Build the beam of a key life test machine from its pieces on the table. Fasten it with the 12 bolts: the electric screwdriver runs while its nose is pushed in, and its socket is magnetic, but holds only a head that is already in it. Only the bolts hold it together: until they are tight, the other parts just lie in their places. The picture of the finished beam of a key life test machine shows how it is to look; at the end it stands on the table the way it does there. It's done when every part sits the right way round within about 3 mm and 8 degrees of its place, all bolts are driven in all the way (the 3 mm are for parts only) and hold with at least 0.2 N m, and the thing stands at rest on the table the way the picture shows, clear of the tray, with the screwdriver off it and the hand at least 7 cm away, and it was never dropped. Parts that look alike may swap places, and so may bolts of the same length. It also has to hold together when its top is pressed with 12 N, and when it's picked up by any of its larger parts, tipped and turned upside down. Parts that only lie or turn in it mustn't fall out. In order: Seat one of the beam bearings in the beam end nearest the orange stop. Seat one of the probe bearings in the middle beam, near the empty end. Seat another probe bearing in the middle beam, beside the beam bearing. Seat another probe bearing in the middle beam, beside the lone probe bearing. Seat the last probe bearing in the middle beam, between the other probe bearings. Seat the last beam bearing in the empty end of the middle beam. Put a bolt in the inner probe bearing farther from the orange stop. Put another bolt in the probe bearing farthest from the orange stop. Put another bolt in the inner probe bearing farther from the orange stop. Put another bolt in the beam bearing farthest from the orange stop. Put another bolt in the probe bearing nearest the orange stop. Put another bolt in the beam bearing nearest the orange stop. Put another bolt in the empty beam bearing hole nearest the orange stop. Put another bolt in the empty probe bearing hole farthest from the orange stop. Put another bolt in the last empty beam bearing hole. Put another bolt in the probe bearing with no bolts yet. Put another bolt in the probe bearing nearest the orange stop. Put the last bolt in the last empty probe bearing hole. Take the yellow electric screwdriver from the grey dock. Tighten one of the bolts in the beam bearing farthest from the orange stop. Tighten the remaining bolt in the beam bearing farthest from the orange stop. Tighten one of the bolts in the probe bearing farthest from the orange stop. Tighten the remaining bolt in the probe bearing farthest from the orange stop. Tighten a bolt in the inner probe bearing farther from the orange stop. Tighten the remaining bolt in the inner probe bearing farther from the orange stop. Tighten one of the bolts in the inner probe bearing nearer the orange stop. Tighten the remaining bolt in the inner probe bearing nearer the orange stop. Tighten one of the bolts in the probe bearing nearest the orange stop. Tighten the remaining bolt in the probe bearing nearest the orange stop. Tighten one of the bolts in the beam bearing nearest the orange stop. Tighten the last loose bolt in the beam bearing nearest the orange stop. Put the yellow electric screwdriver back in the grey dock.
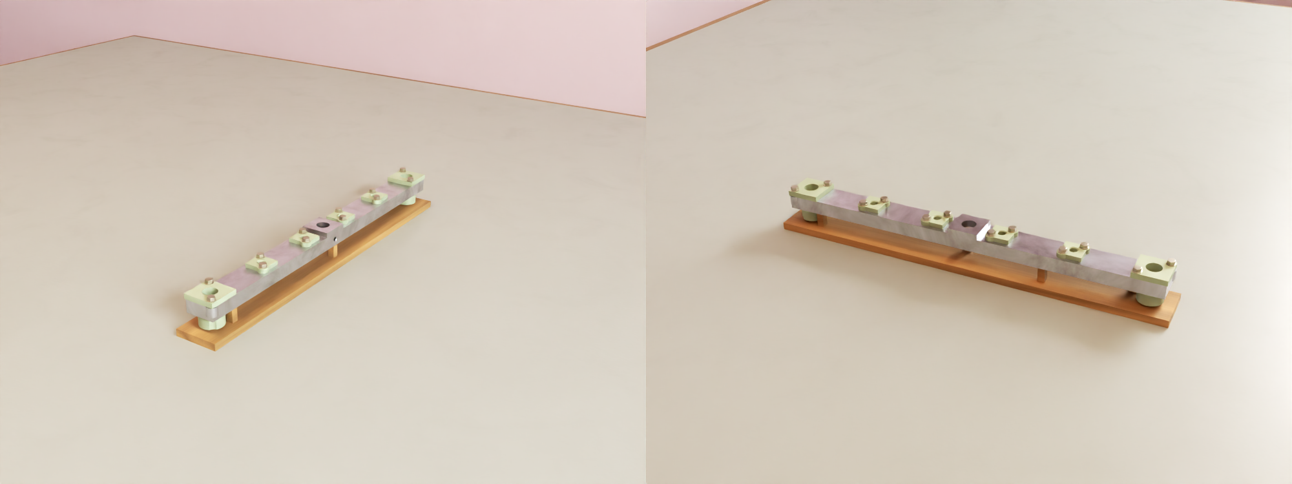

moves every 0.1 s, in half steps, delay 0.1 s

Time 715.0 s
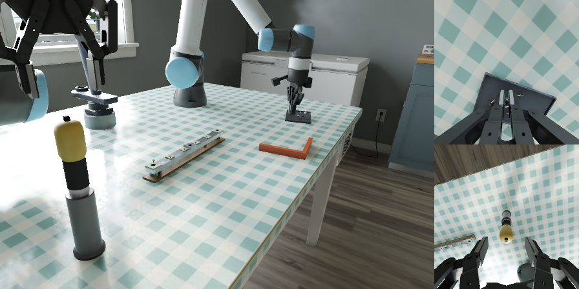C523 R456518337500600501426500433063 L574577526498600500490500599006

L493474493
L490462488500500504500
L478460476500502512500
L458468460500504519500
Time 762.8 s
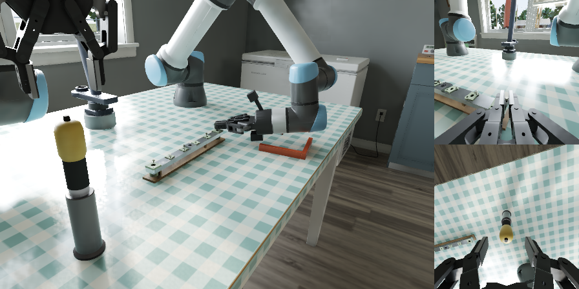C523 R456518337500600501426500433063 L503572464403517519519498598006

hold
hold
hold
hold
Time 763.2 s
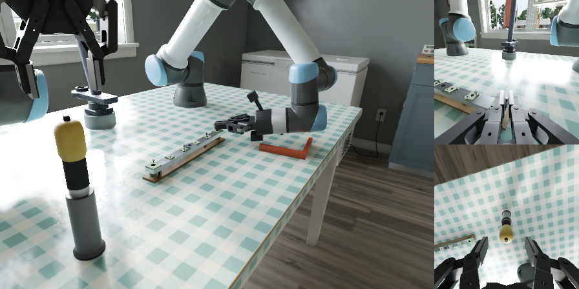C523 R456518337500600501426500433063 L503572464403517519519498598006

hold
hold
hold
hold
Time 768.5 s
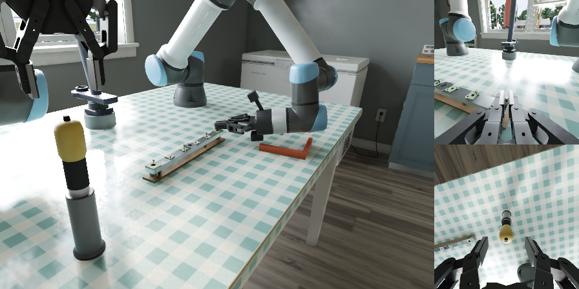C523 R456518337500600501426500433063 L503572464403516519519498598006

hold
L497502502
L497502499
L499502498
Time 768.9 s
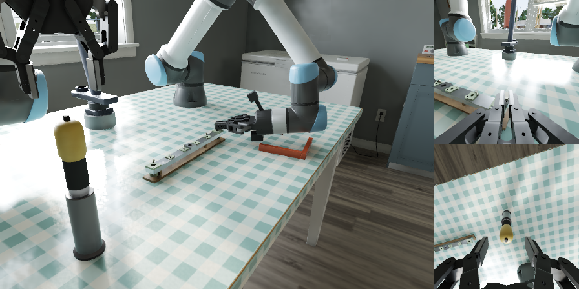C523 R456518337500600501426500433063 L503572464403516519519499598006

L501502497
L502502499
hold
L503500501
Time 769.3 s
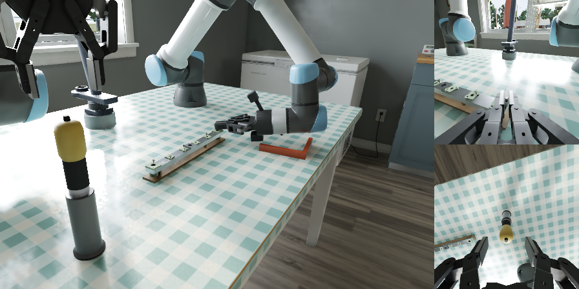C523 R456518337500600501426500433063 L503572464403516520520498598006

L501500502
hold
L498498501500500500515
L498498501500500500505
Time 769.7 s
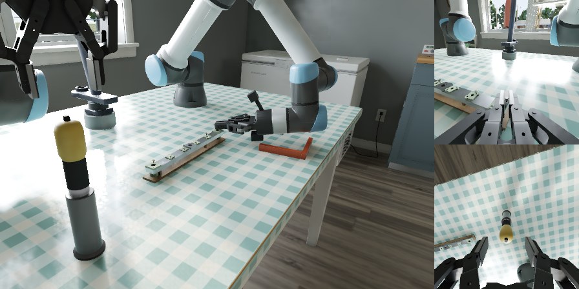C523 R456518337500600501426500433063 L503572464403516519519499598006

L500500500
hold
L500498500
L500496500
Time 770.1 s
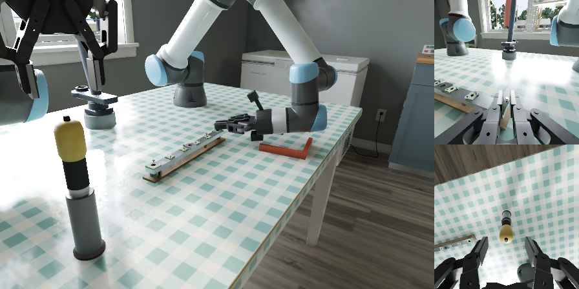C523 R456518337500600501426500433063 L503572464403516519519499598011

L500488500
L500476500
L506466506499500498500
L516462514498502497500
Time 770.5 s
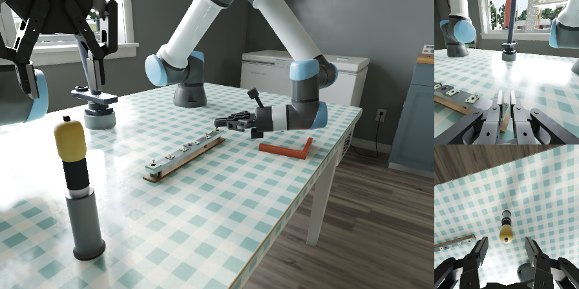C523 R456518337500600501426500433063 L503569464403517519519499598011

L531468527492506491500
L553482543488512484500
L570496555483516473500
L579506562479518471500
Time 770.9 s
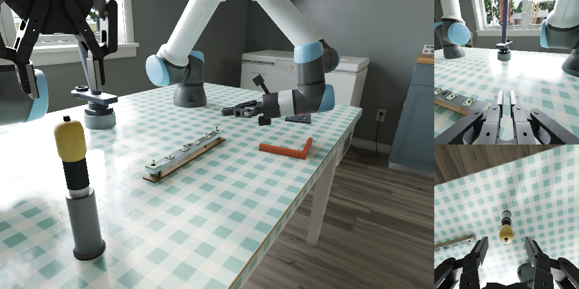C523 R456518337500600501426500433063 L510563470406525522524503597011

L585508567476520465500
L585508567479520466500
L585504567477522463500
L583506568479522466500
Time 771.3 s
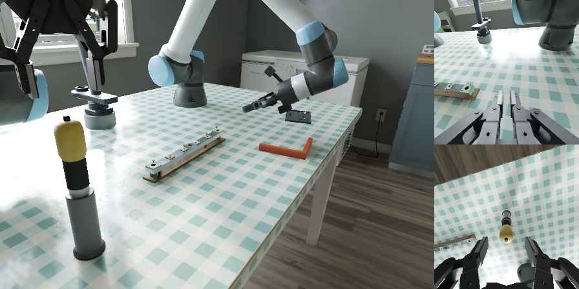C523 R456518337500600501426500433063 L531564486420553528540512591011

L584504570477522463500
L584504570478522464500
L584500566477522463500
L585500564478520464500
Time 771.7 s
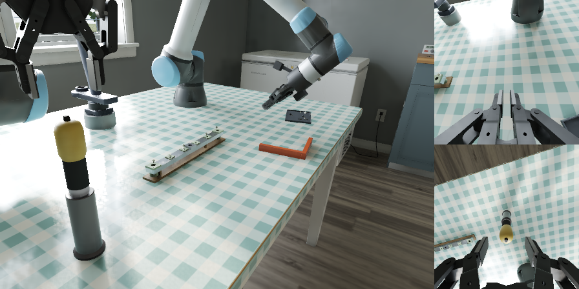C523 R456518337500600501426500433063 L549565502441576527556515581011

L584500563478522462500
L583504561479522463500
L581506558477520463500
L583506561477520463500
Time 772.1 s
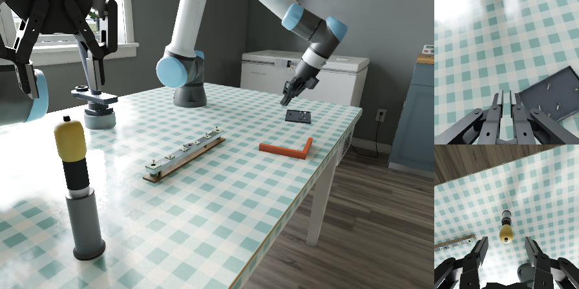C523 R456518337500600501426500433063 L565565513463591521569512571011

L577506558478520464500
L567512555480518468500
L550520542486514474500
L527532523490508480500
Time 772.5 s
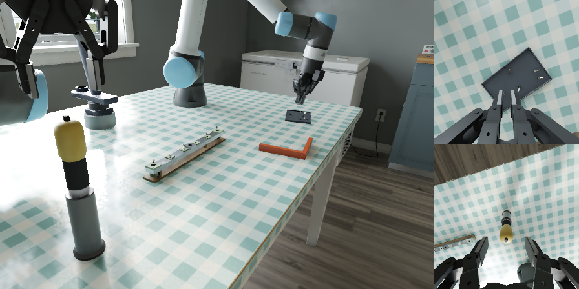C523 R456518337500600501426500433063 L582567526489599507581505559011

L512538511493504488500
L506536506
L501528502501502497500
L499514498
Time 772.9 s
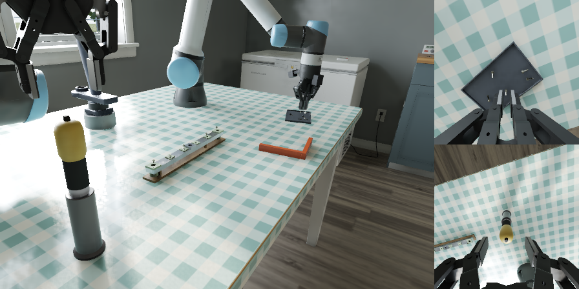C523 R456518337500600501426500433063 L586574530498600502583501556011

hold
L498502501
hold
L500500500
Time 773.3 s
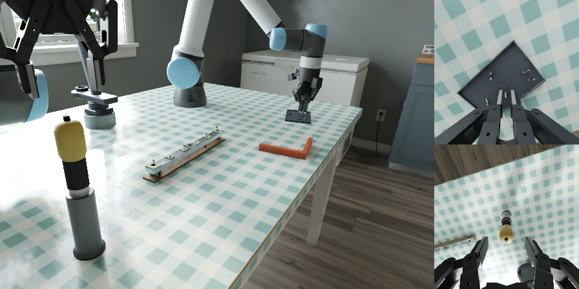C523 R456518337500600501426500433063 L586576530499600503584500555011

hold
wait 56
L499504498
L499508498
L498510501
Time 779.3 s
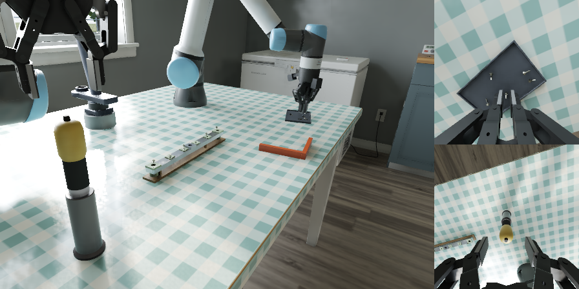C523 R456518337500600501426500433063 L586576530499600503584500555011

L498510501
L500510500
L501510497
L499508498
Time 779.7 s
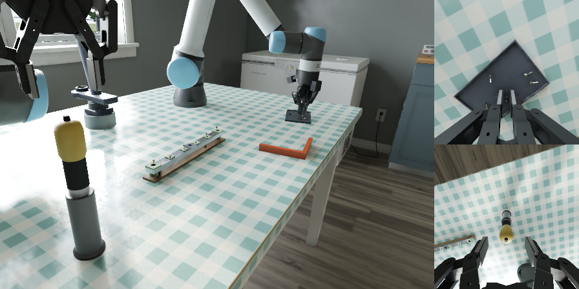C523 R456518337500600501426500433063 L585579530499600503584500555011

L500508500
L501506502
L501506502
L500506500
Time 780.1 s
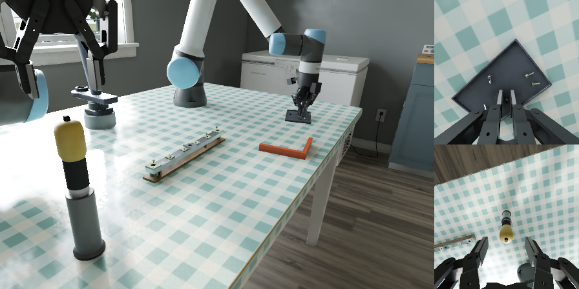C523 R456518337500600501426500433063 L585580530499600502584500555011

L500500500
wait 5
L500500500500500500494
L500500500500500500494
L500500500500500500495
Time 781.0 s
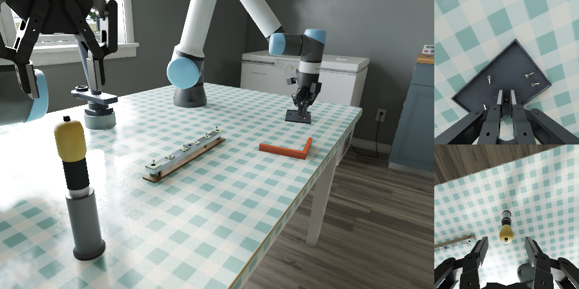C523 R456518337500600501426500433063 L585580530499600502584500555006

hold
hold
L500496500
L500492500
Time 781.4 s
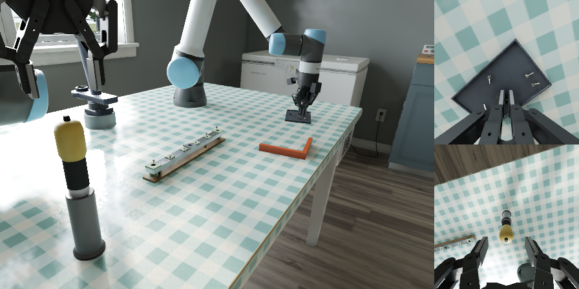C523 R456518337500600501426500433063 L585580530499600502584500555006

L500486500
L499484498
L499488498
hold
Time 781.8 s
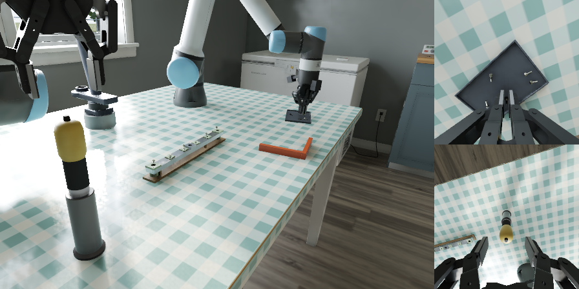C523 R456518337500600501426500433063 L585577530499600502584500555006

hold
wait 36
L500498500
L499492498
L495482496
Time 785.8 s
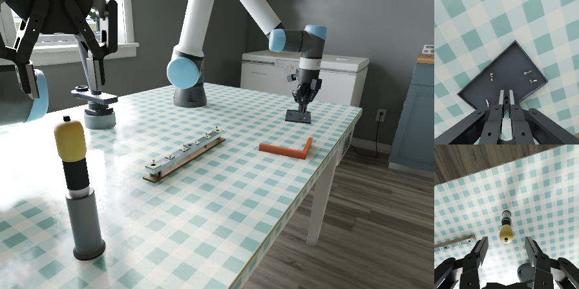C523 R456518337500600501426500433063 L585576530499600502584500555006

L492468491
L485456483501500502500
L468460468506498506500
L447474453511496514500
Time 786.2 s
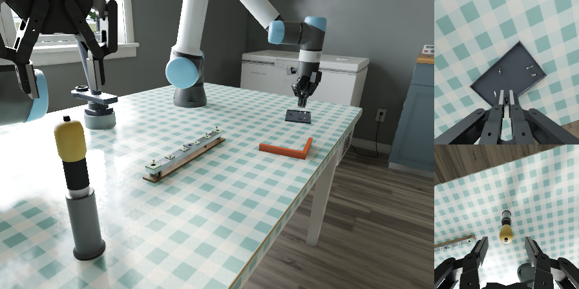C523 R456518337500600501426500433063 L582569527498600503583500555006

L434488440518492522500
L428496430524492523500
L422498429528490530500
L420496432526490531500
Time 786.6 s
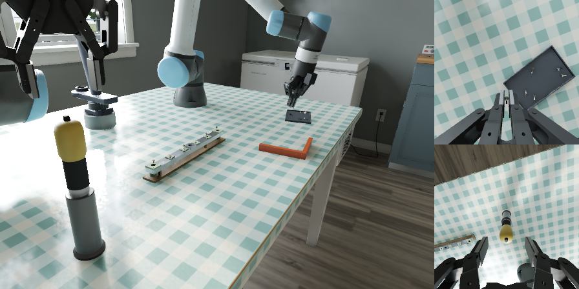C523 R456518337500600500426500433063 L565566511479596520579504561006

L421494434528488530500
L422494433527488528500
L422496433527488532500
L423498430526490531500
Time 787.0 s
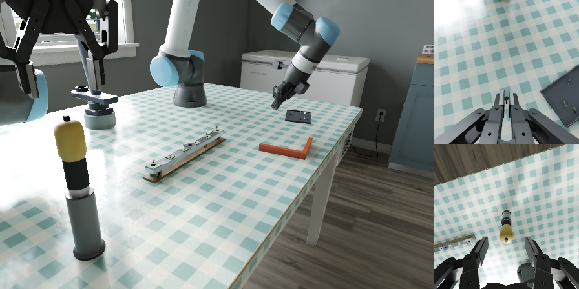C523 R456518337500600500426500433063 L550565498462586534574506567006

L422500429529488531500
L420498430526488531500
L422496433527488532500
L424494432526488531500
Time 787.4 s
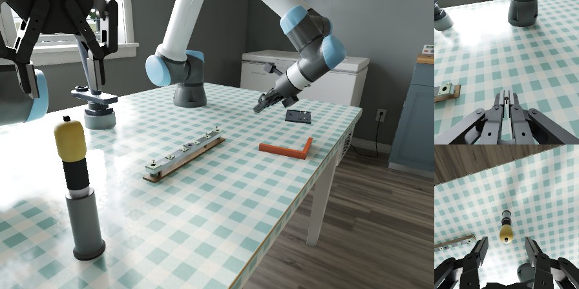C523 R456518337500600500426500433063 L531564481439564548566506575006

L425494429530486533500
L426494428526488531500
L427498433527486532500
L429498436525488529500
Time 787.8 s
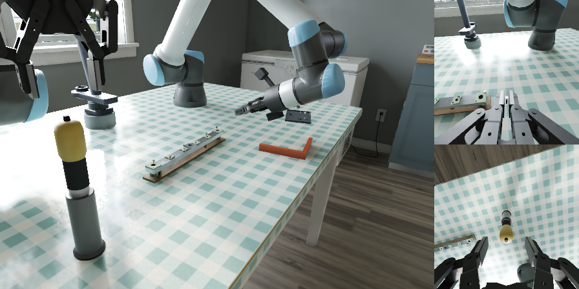C523 R456518337500600500426500433063 L516562467426542552559504580006

L442508449526488526500
L459514464520490521500
L479524482514492515500
L493530493508494509500
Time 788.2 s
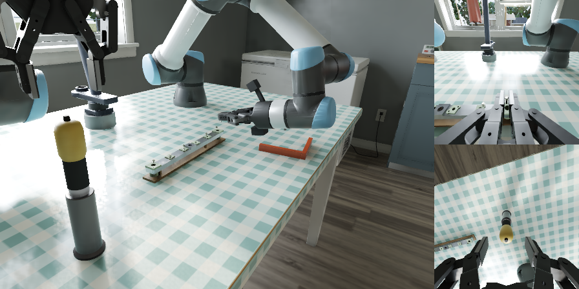C523 R456518337500600500426500433063 L505564458417520552553499585006

L499528498
L498522501
L498514501
hold
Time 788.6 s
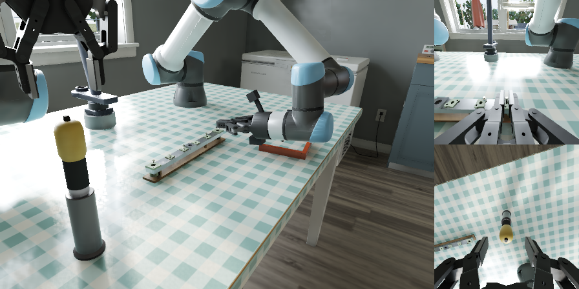C523 R456518337500600501426500433063 L505569457416516551552499586006

hold
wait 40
L502502499
L502504499
L502504499
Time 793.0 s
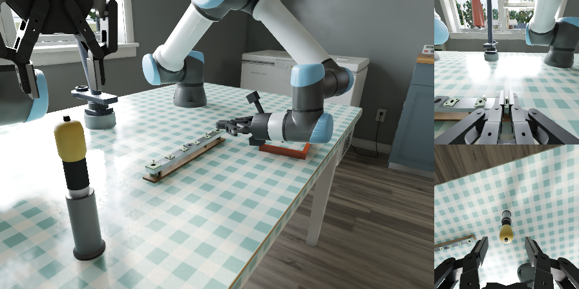C523 R456518337500600501426500433063 L505570457416517551552499586006

L499504498
L499504498
L500504500
L500504500
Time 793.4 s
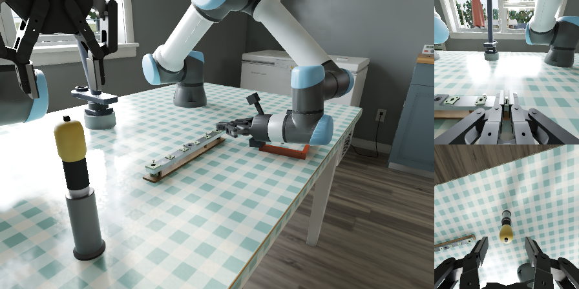C523 R456518337500600501426500433063 L505571457416517551552499586006

L500500500
hold
hold
hold
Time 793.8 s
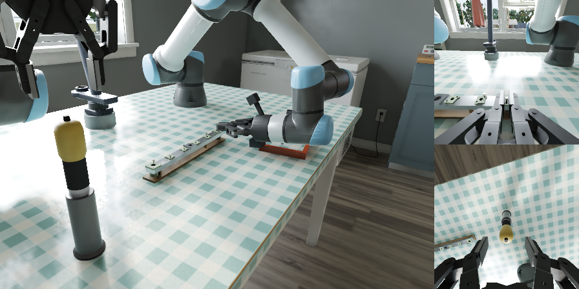C523 R456518337500600501426500433063 L505571457416517551552499586006

hold
hold
hold
hold
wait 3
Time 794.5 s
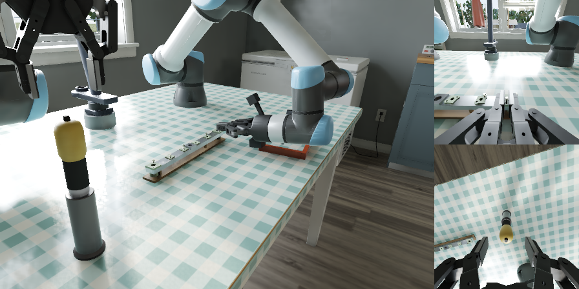C523 R456518337500600501426500433063 L505571457416517551552499586006

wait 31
L499500498
hold
L499502498
L497502499
hold
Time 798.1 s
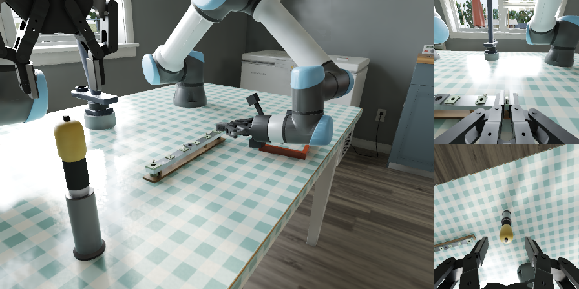C523 R456518337500600501426500433063 L505571457416517551552499586006

L500500500
hold
L501500502
hold
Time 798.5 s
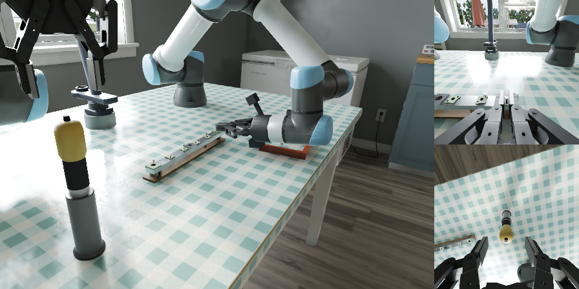C523 R456518337500600501426500433063 L504571456416517551551499586006

hold
L500502500
hold
L499504498
L499506498
L499508498
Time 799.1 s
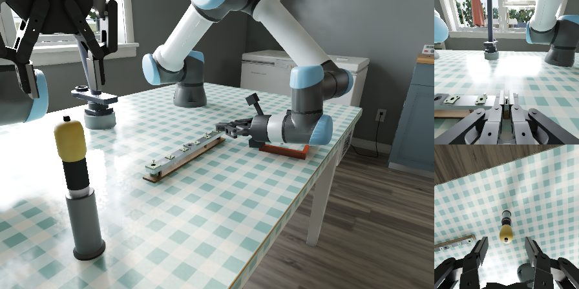C523 R456518337500600501426500433063 L504571457416518551551498586006

L500500500500500500500
L500498500499500503500
hold
hold
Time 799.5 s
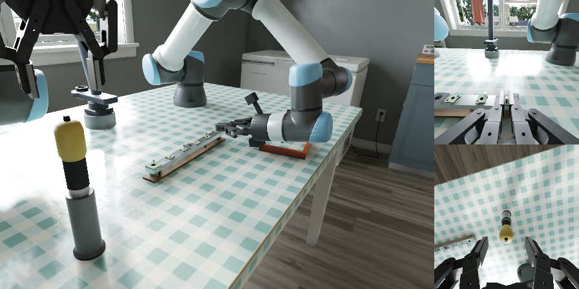C523 R456518337500600501426500433063 L504571457416519550551498586006

L500500500501502502500
L500500500
hold
hold
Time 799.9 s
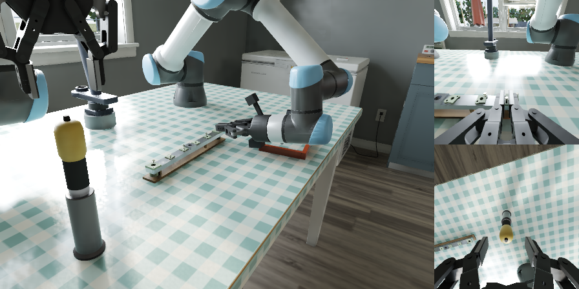C523 R456518337500600501426500433063 L504571457416518551552499586006

hold
hold
hold
hold
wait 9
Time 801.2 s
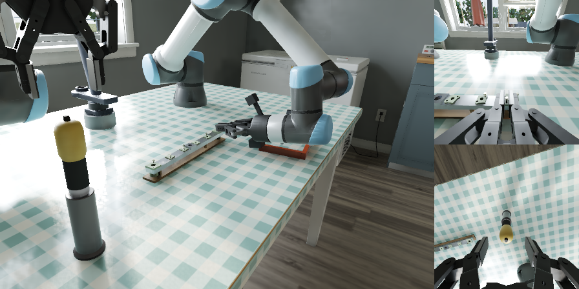C523 R456518337500600501426500433063 L504571457416518551552499586006

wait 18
L500502500499500503500
L498504501500500504500
L497504502
L497504499
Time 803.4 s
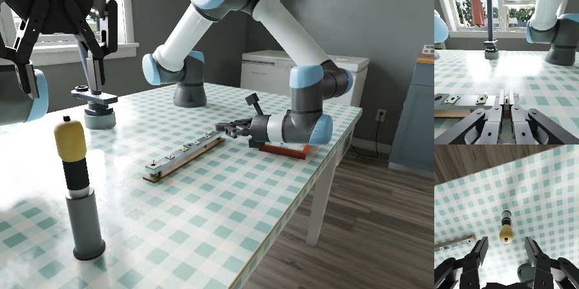C523 R456518337500600501426500433063 L504571457416518551551499586006

L502500499501500502500
hold
hold
hold
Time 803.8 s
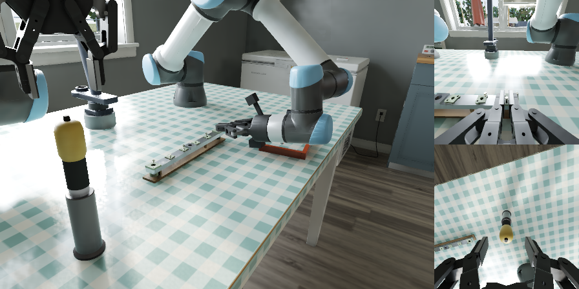C523 R456518337500600501426500433063 L504571456416518551551499586006

hold
hold
hold
hold
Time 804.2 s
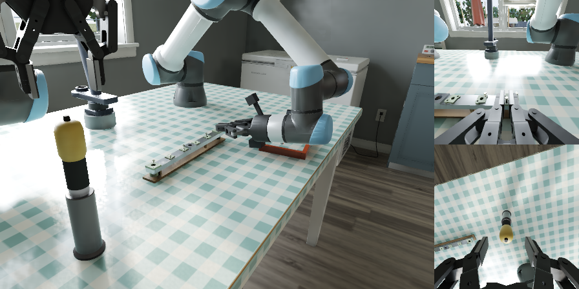C523 R456518337500600501426500433063 L504571456416518551551499586006

hold
hold
hold
hold
